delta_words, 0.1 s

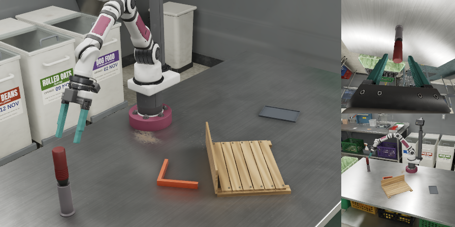R -312 711 1267, -26 87 -42, 85 0 -53, 58. Camera 952, -1 45 89, 100 3 0

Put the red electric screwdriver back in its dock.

done
